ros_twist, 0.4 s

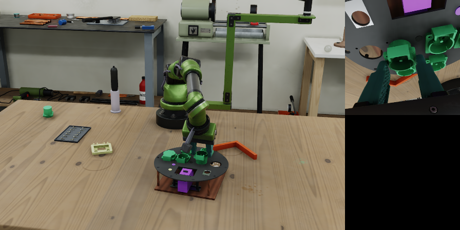R 479 153 864, -50 6 -87, -15 -99 1, 41. Camera 1726 242 1466, -92 -14 -36, -15 99 1

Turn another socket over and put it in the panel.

twist: {linear: {x: 0.000, y: -0.002, z: -0.027}, angular: {x: 0.00, y: 0.00, z: 0.00}}
gripper: {position: 0.031}
